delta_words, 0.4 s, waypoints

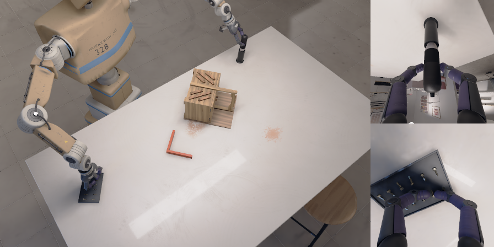R -420 1374 569, 3 100 6, 46 -7 89, 7, tips 0 -12 129, 0 12 130. L 342 1220 1368, 58 80 -14, 24 0 97, 28, tips 0 22 145, 0 -23 146. Base. Camera 2135, 0 84 55, 100 0 0

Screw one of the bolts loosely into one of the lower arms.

R up 1 away 1 tipaway 0 open 1t500500501i500500500 L right 0 tipaway 0 close 15t500473488i500541478 B500499500
